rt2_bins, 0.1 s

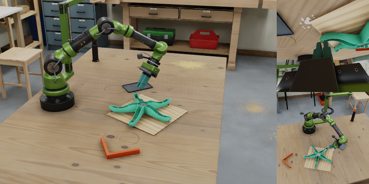R 391 160 73, -39 -44 -81, 75 -66 0, 6. Camera 789 -1380 809, -23 87 -44, 97 25 -1

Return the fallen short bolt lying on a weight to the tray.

0 126 135 127 128 128 142 235
